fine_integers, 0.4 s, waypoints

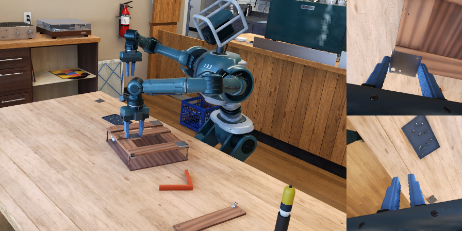R 420 -259 250, 0 0 -100, 100 5 0, 16. L 560 290 147, 0 0 -100, -99 -11 0, 51. Base. Camera 1005 1677 803, -38 -85 -36, -92 38 8
42033,-25946,25030,-21598,-22801,14,1600,55982,29011,14732,23399,-20963,18,5113,0,0,0

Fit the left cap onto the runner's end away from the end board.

42036,-25949,25031,-21598,-22804,9,1600,55878,30506,11996,23400,-20963,15,4124,3,6,1
